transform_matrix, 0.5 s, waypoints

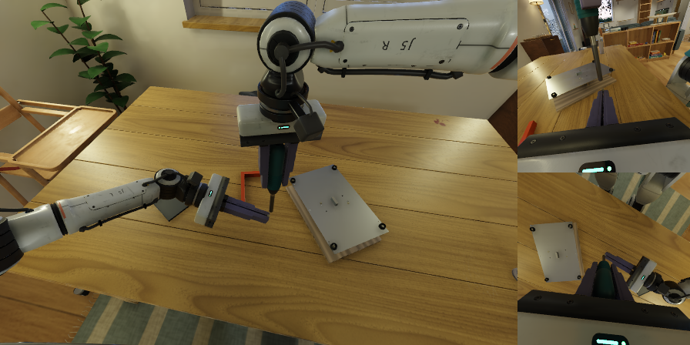R 424 -20 1014, 0 1 -100, -17 98 1, 31. L 425 -1 851, -13 -93 -35, -99 14 0, 2. Base. Camera 148 3 1358, 65 2 -76, 4 -100 0
right matrix: -0.985 -0.175 -0.004 0.424 -0.175 0.985 0.005 -0.020 0.003 0.006 -1.000 1.014; gripper: 0.031
left matrix: -0.045 -0.990 -0.131 0.425 -0.344 0.138 -0.929 -0.001 0.938 0.003 -0.347 0.851; gripper: 0.002
base: 0.000 0.000 0.000

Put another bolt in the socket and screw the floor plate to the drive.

right matrix: -0.985 -0.175 -0.003 0.424 -0.175 0.985 0.005 -0.020 0.002 0.005 -1.000 1.015; gripper: 0.000
left matrix: -0.030 -0.996 -0.086 0.424 -0.297 0.091 -0.951 -0.008 0.955 -0.002 -0.298 0.854; gripper: 0.000
